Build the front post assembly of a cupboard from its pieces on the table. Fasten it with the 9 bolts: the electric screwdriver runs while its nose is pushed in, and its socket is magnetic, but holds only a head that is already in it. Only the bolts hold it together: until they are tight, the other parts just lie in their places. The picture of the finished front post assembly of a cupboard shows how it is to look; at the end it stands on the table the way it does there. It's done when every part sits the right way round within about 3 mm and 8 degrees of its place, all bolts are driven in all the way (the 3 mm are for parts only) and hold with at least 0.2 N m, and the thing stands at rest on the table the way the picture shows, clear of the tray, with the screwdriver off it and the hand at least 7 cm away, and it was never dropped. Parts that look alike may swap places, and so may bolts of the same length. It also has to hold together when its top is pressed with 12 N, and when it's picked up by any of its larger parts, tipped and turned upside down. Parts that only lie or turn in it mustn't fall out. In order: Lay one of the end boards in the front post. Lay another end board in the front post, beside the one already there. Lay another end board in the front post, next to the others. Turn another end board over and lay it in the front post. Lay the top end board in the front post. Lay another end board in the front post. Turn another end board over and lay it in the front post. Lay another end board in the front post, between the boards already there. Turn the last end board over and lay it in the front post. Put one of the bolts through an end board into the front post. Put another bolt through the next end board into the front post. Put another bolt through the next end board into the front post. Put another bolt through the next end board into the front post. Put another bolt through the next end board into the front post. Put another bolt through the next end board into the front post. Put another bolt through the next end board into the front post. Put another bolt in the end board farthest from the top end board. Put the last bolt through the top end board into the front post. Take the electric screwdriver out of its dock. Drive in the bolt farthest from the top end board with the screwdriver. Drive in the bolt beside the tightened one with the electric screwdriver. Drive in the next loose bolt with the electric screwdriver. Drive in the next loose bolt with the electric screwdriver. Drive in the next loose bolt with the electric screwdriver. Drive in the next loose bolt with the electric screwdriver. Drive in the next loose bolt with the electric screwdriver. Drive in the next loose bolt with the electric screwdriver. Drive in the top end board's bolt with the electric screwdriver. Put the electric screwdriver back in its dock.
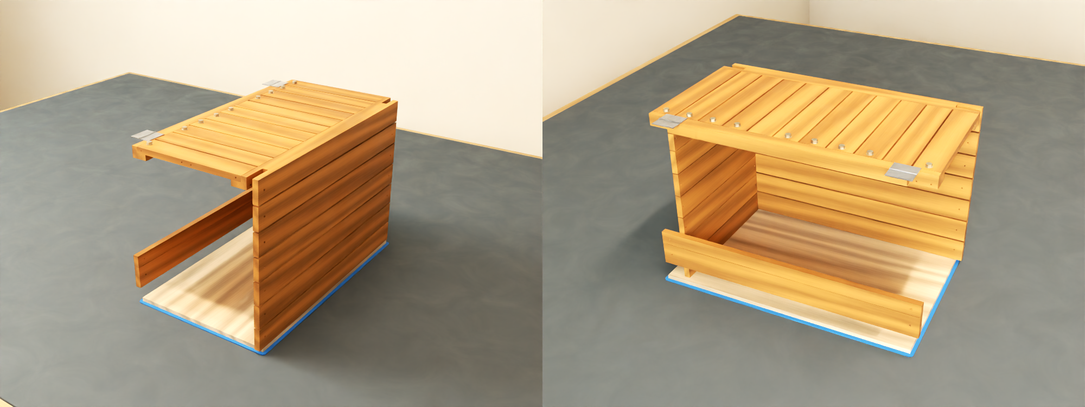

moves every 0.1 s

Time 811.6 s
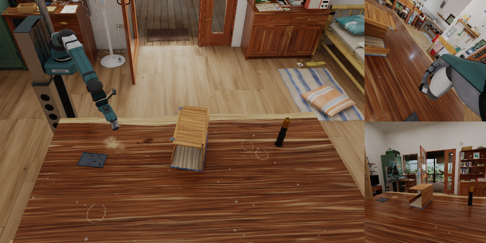C544 R415759506513599492548486413000t518540607i519553608m506544572e345683603

B519500500
B531500500
B542500500
R501501500 B551500500
B558500500
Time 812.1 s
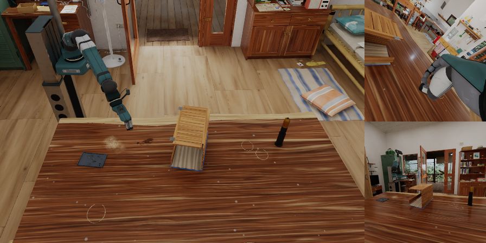C544 R436759506513599492548486413000t518540607i519553608m506544572e363683603

B563500500
B566500499
B567500499
B566500500
B562500500
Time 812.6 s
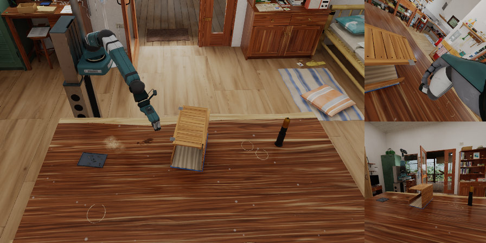C544 R471759506513599492548486413000t518540607i519553608m506544572e398683603

B557500500
B550500500
B541500500
B531500500
B520500500
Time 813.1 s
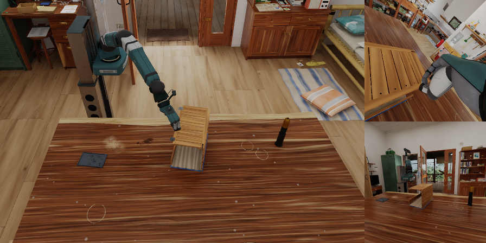C544 R494759505512599492548487413000t518540607i519553608m506544572e423683603

hold
hold
hold
hold
hold
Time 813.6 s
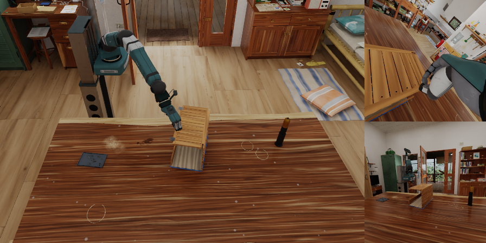C544 R495759505513599492548486413000t518540607i519553608m506544572e425683603

hold
hold
hold
hold
hold
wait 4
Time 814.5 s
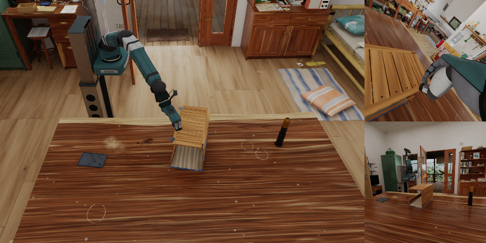C544 R494759505513599492548486413000t518540607i519553608m506544572e424683603

R500500500499499501500
R501500501497497502500
R501500501495495503500
R501500501493493504500
R501501500490491505500
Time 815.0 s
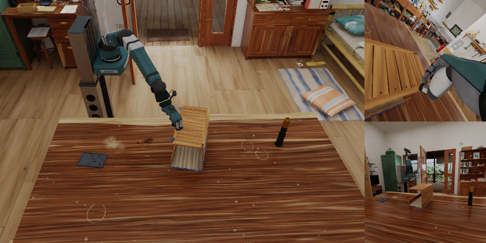C544 R495759505509598484556482420000t518540607i519553608m506544572e425682603

R501501500489489506500
R501501501488489506500
R501501501487489507500
R501501501487489507500
R501501501487489507500
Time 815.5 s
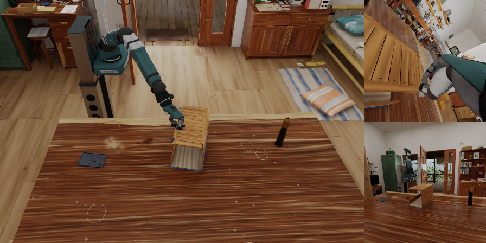C544 R495760505502593463574474438000t518540607i519553608m506544572e425680605

R501501502487490507500
R501502502487490508500
R501503501487490508500
R500503501486491508500
R500503501486491508500
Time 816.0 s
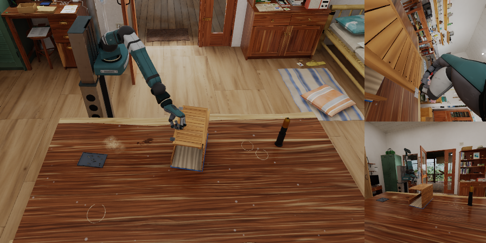C544 R495760505497581441588474460000t518540607i519553608m506544572e425679606

R500502501486491508500
R500502501486492508500
R500502501486492508500
R500503500486492509500
R500503500486493509500
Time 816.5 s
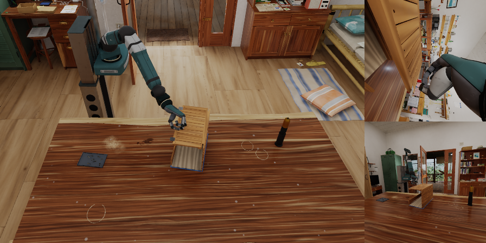C544 R495761504496562422596482480000t518540607i519553608m506544572e426679606

R500503500487494508500
R500503500488495507500
R500503501490496506500
R500504501492497504500
R500505500495498503500
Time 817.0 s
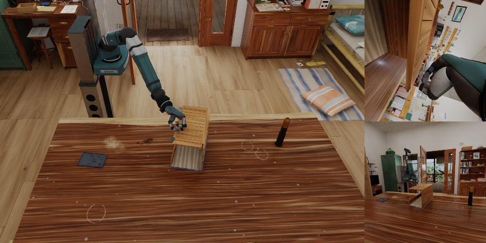C544 R495762504497546411599490491000t518540607i519553608m506544572e427681606

R500508499497499502500
R500510500
R500510500
R500507500
hold
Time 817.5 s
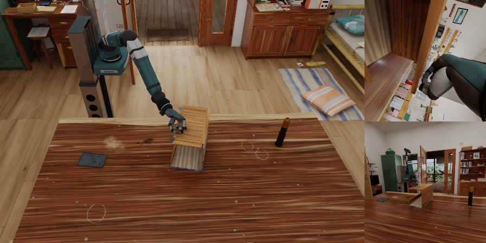C544 R495767504496545411599491492000t518540607i519553608m506544572e428684605

hold
hold
hold
hold
hold
hold
hold
hold
hold
hold
hold
hold
hold
hold
hold
hold
hold
hold
hold
hold
hold
hold
hold
hold
hold
hold
hold
hold
hold
hold
hold
hold
hold
R500501501
R500502501
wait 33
R500501500
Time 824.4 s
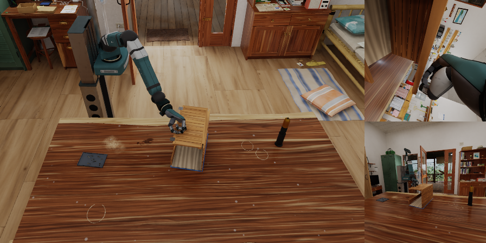C544 R495767504497545411599491492000t518540607i519553608m506544572e428684605

R499501500
hold
hold
hold
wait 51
Ri500499500
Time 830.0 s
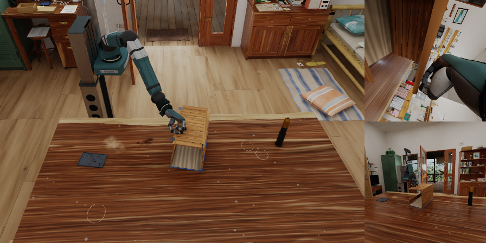C544 R495767504496545411599491492000t518540607i519553608m506544572e428684604

Rt500499500i500501500
Rt500496500i500504500
Rt500492500i499508500
Rt499486500i498515500m500500501
Rm500500502
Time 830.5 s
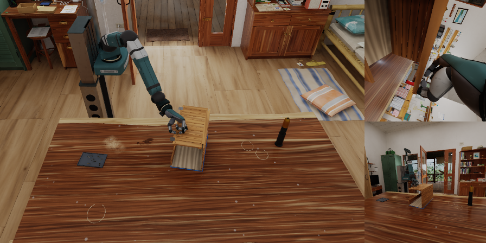C544 R495767504496545411599491492010t517530607i518565608m506544572e428684604

Rt500492500
Rt500497500
Rm500500501
hold
hold
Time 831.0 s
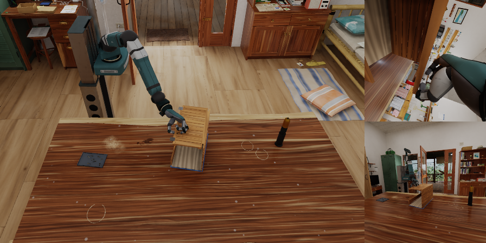C544 R495767504496545411599491492017t517525606i517570608m506544574e428684604

hold
hold
hold
hold
hold
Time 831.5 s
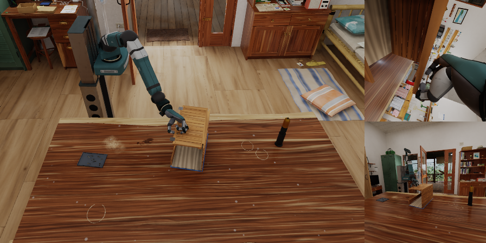C544 R495767504496545411599491492017t517525606i517570608m506544574e428684604

hold
hold
hold
hold
hold
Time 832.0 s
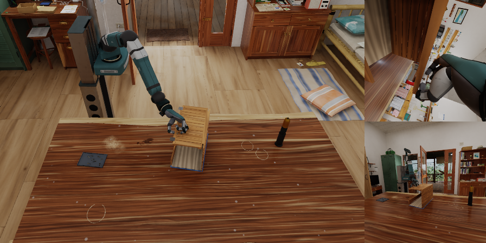C544 R495767504496545411599491492017t517525606i517570608m506544574e428684604

hold
hold
hold
hold
hold
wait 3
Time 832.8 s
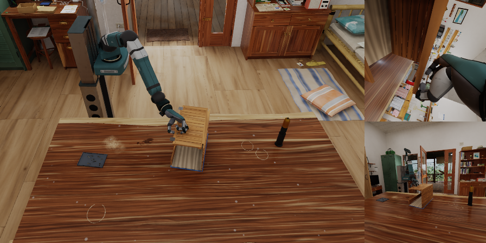C544 R495767504496545411599491492017t517525606i517570608m506544574e428684604

hold
hold
hold
hold
hold
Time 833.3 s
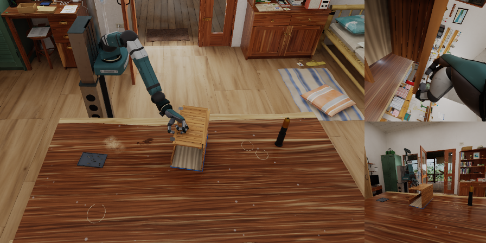C544 R495767504496545411599491492017t517525606i517570608m506544574e428684604

hold
hold
hold
hold
hold
hold
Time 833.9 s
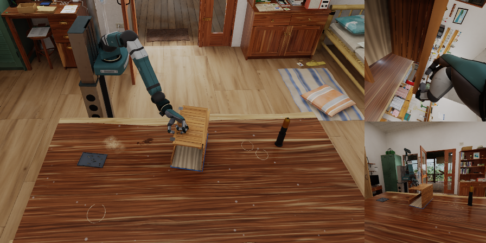C544 R495767504496545411599491492017t517525606i517570608m506544574e428684604

hold
hold
hold
hold
hold
hold
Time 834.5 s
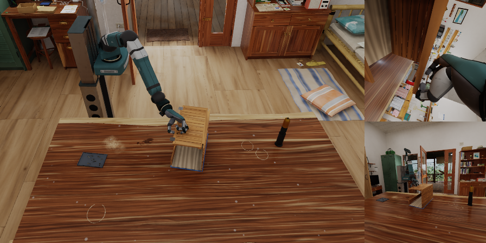C544 R495767504496545411599491492017t517525606i517570608m506544574e428684604

hold
hold
hold
hold
hold
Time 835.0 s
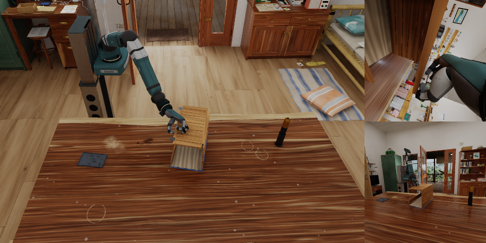C544 R495767504496545411599491492017t517525606i517570608m506544574e428684604

hold
hold
hold
hold
hold
hold
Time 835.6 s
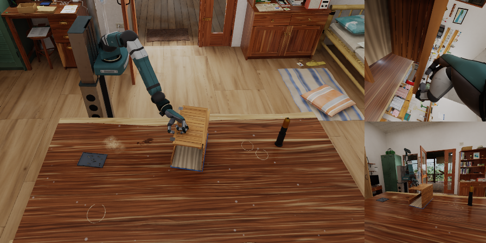C544 R495767504496545411599491492017t517525606i517570608m506544574e428684604

hold
hold
hold
hold
hold
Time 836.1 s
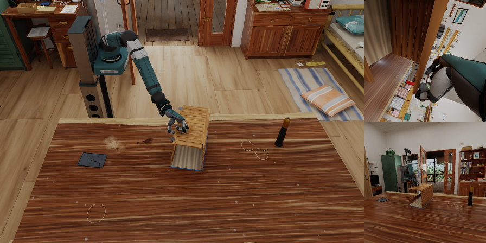C544 R495767504496545411599491492017t517525606i517570608m506544574e428684604

hold
hold
hold
hold
hold
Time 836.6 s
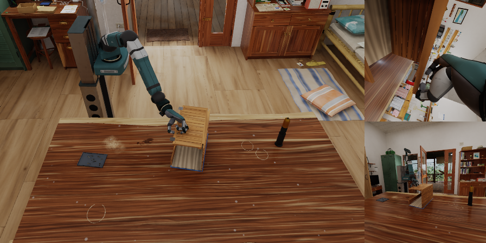C544 R495767504496545411599491492017t517525606i517570608m506544574e428684604

hold
hold
hold
hold
hold
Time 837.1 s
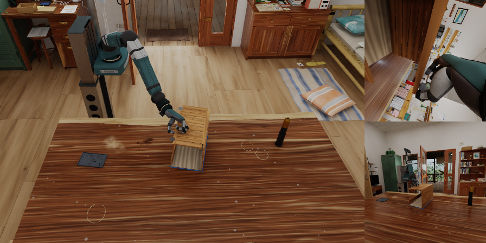C544 R495767504496545411599491492017t517525606i517570608m506544574e428684604

hold
hold
hold
hold
hold
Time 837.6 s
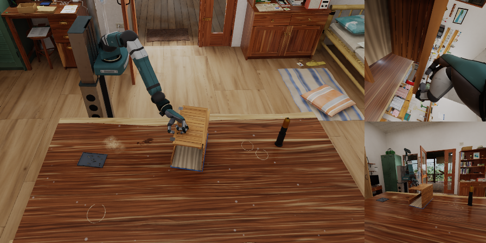C544 R495767504496545411599491492017t517525606i517570608m506544574e428684604

hold
hold
hold
hold
hold
